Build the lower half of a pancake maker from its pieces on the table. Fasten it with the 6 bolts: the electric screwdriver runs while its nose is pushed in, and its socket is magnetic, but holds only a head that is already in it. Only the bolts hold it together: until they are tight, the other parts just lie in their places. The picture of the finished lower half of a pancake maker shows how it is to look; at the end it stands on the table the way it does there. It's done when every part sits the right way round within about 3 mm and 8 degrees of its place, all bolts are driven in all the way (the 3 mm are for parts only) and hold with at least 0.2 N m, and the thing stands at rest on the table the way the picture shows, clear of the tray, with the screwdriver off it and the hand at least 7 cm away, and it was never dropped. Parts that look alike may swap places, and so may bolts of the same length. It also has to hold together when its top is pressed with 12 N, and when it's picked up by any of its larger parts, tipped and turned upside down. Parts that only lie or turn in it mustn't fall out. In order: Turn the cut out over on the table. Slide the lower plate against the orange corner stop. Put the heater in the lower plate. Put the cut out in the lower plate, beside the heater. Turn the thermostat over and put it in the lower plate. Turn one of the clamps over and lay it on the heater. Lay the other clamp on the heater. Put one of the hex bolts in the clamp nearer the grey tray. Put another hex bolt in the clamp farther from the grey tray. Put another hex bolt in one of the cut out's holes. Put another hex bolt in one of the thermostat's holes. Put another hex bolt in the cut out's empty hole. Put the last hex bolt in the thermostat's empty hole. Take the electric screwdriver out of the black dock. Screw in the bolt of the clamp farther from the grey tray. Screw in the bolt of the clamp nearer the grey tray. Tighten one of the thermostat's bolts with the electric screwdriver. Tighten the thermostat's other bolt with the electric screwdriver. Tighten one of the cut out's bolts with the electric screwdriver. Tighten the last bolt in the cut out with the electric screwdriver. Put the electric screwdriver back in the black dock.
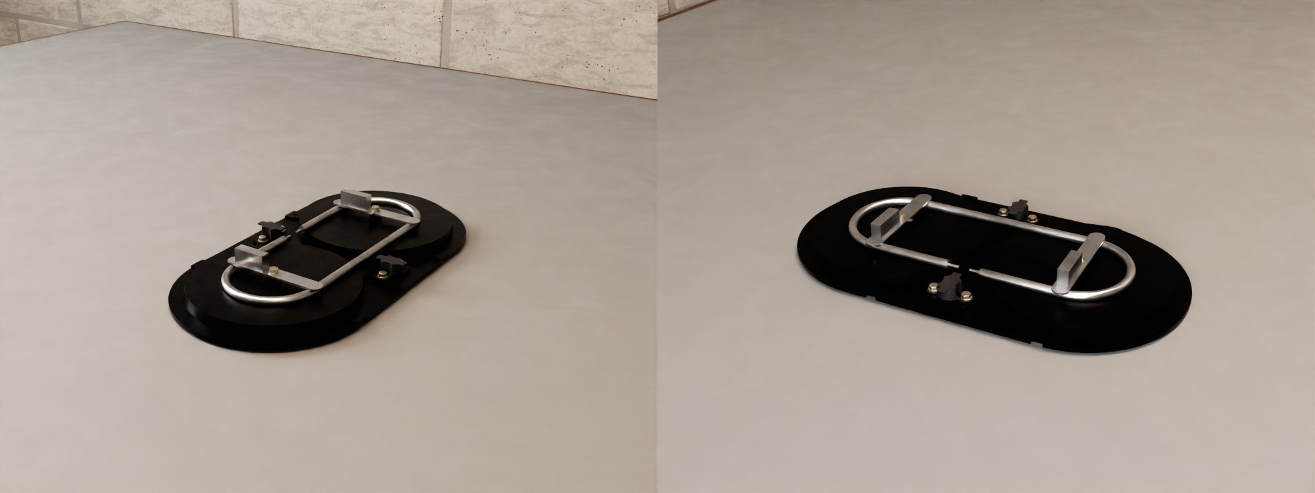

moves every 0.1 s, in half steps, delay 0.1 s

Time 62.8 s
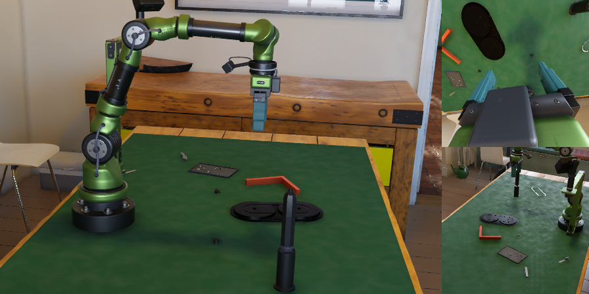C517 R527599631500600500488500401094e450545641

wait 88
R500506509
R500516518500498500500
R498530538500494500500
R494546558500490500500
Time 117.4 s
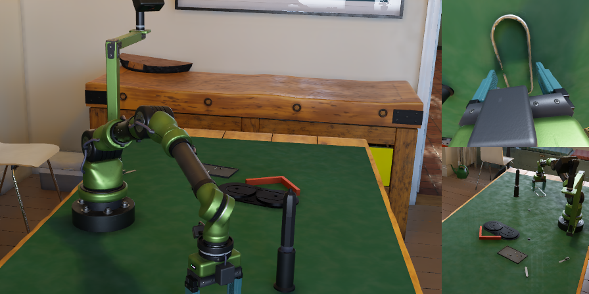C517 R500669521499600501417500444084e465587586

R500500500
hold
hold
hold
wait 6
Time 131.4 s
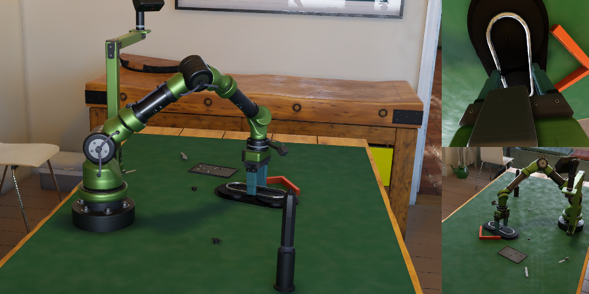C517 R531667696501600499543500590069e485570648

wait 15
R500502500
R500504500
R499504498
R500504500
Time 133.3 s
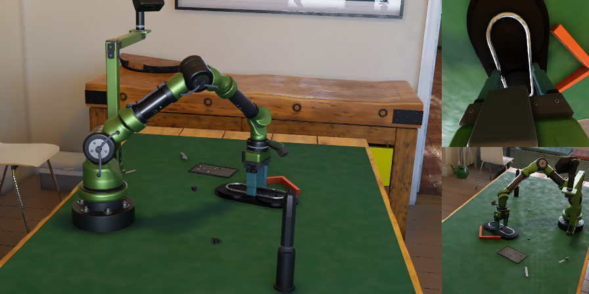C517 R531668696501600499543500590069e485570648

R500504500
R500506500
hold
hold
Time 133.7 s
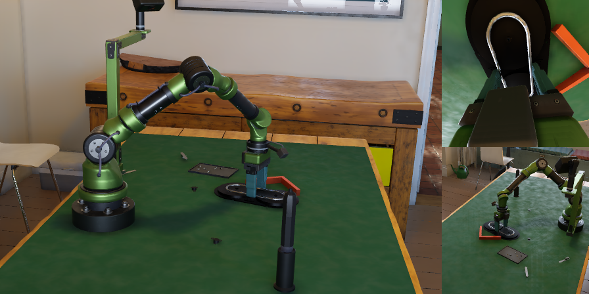C517 R531669696501600499544500590069e485570648

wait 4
R499502498500500500514
R499502498500500500509
hold
hold
hold
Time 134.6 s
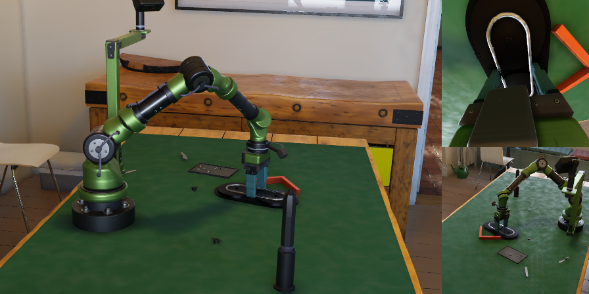C517 R531669696501600499544500590078e485570648

hold
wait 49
R500496500
R501488502
R501476502500502500500
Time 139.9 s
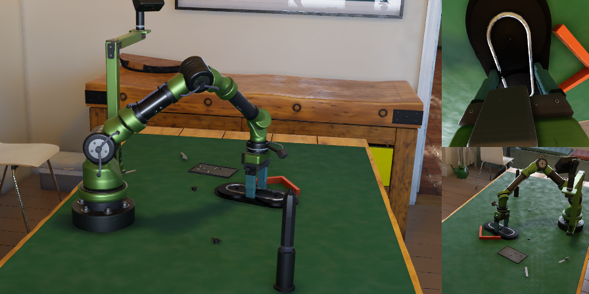C517 R531669696501600499543500590078e485570648

R496462502500506500500
R490458502501516502500
R478466506501534502500
R465478510500552500500
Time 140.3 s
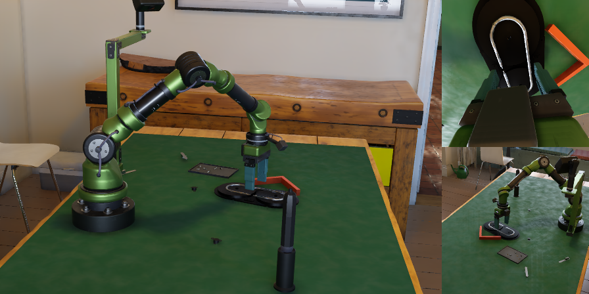C517 R530662696500600500548500587078e482567648

R453490513500566500500
R449498513500576500500
R450500510500580500500
R450500510500580500500
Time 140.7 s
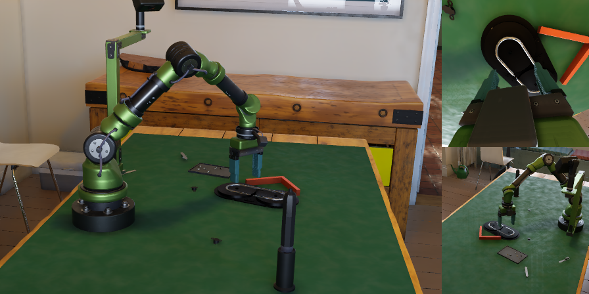C517 R521659699501600500582500557078e476560650

R448500511500578500500
R448500511501578502500
R449502513501580502500
R449502513500580500460
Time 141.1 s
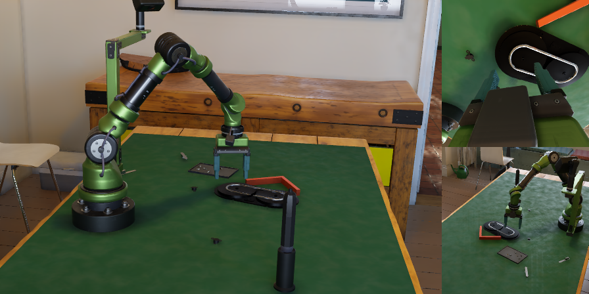C517 R510659701500600499600500502078e469555654

R449500513500580500460
R449500513502580499460
R449500513500580500500
R448500511500580500500
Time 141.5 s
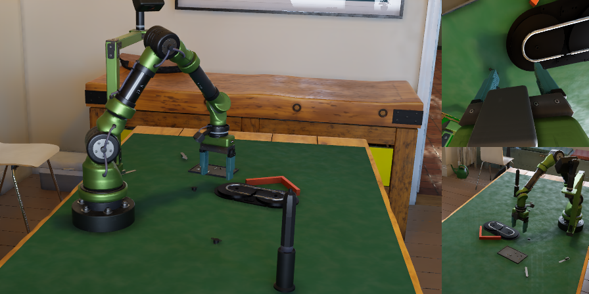C517 R499659704501600500584499446078e461551658

R450498510501578502460
R451502510501574502471
R458512509500566500500
R468522506500550500500
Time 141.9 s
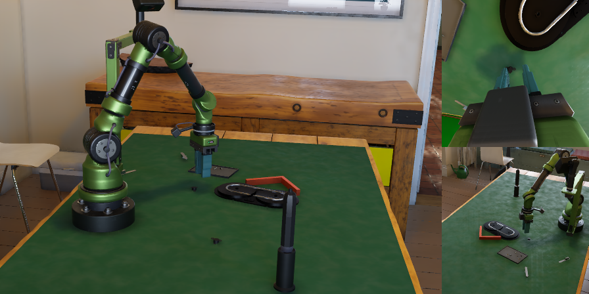C517 R489659706500600499541500409024e454548661

R480534505500530500500
R489538501500516500500
R496530500
R498518501
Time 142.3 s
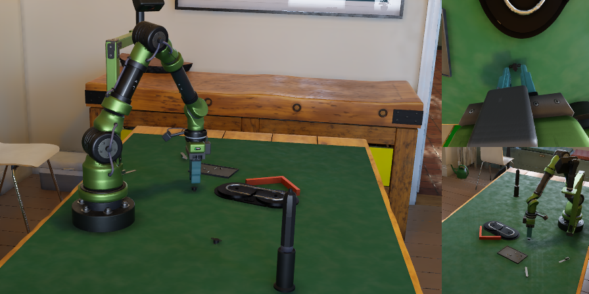C517 R484666707500600499516499401024e454549665

R498508501
hold
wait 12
R500502500
R501508502
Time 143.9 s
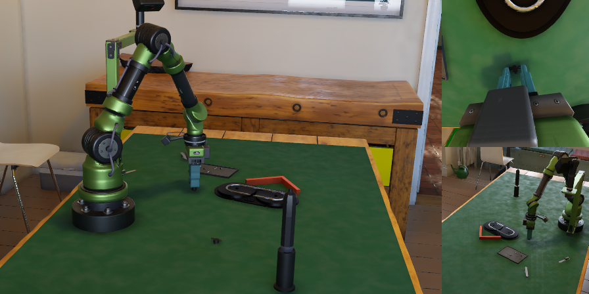C517 R483668707500600499516499401024e456550666

R503518501
R501516502
R500508500
hold
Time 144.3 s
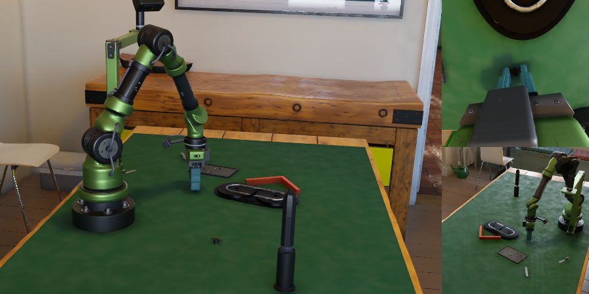C517 R484671707500600499516499401024e457552668

hold
R500500500500500500485
hold
hold
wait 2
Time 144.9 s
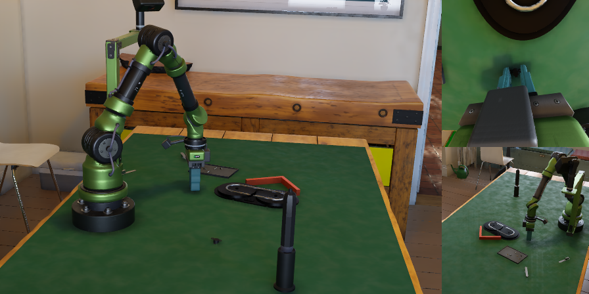C517 R484671707500600499516499401015e457552668

hold
hold
R500500500500500500497
R500500500500500500497
R500500500500500500497
R500500500500500500497
R500500500500500500497
R500500500500500500497
R500500500500500500497
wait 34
R501492502
R500482504
R503466505
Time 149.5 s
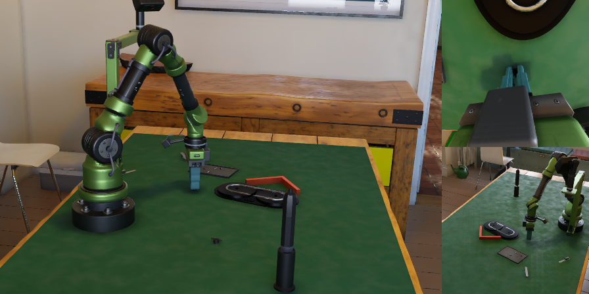C517 R484670707500600499516499401011e457551668

R508452503500496500500
R529452502500484500500e495490471
R553462499500472500500
R579478498500460500500
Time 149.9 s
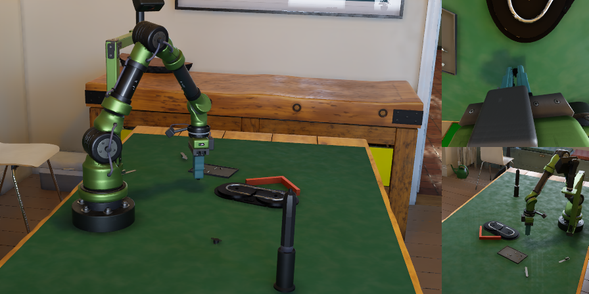C517 R488660708501600499524499403011e454549663

R599492500500448500500
R608500500500442500500
R611502501500442500500
R611502501500442500500
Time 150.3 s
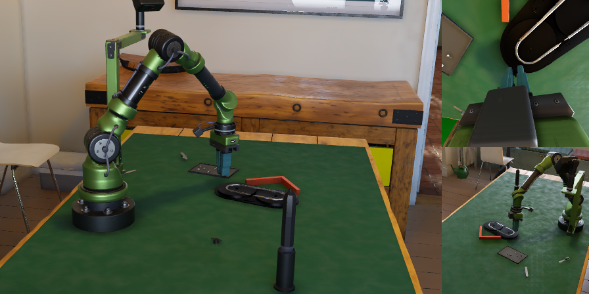C517 R509659708500600500558500418011e465554662

R609502502500442500500
R597510499499448498500
R582518497499456498500
R556530496501470497500
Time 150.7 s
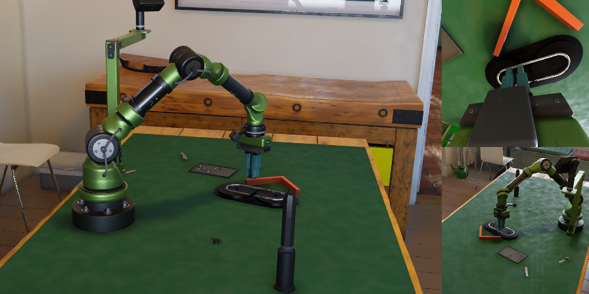C517 R530660708500600499585500447011e478565662

R530536499502484499500
R512532501
R504522500
R500512500499500498500
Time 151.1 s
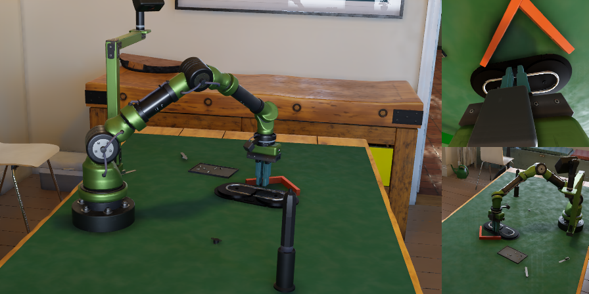C517 R537667708500600500590500456011e485573662

hold
hold
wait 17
R501500502
R502502504
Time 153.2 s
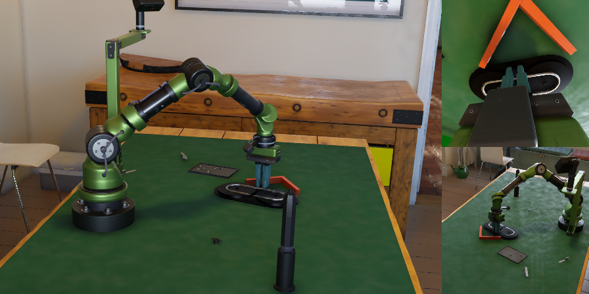C517 R537668708500600500590499457011e485573663

R502504504
R501504502
R501504502
R501506502
